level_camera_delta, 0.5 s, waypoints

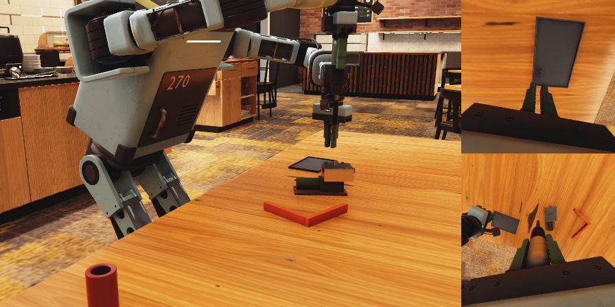R 268 53 1156, -2 100 0, 4 0 -100, 32. L 307 307 1377, 0 100 1, -75 -1 66, 10. Base. Camera 369, 0 24 97, 100 1 0

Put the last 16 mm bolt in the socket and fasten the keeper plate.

R500499500500500500468 L492545492525497479500 B500500500
